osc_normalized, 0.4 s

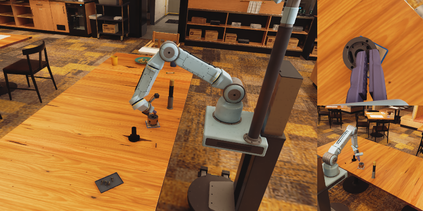R 496 -10 117, -36 -67 -65, -88 47 0, 4. Base. Camera 223 1225 881, 17 -85 -49, -97 -22 4

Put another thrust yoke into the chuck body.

[-0.004, -0.088, -0.125, -0.120, 0.051, 0.145, 1.00, 0.000, 0.000, 0.000]
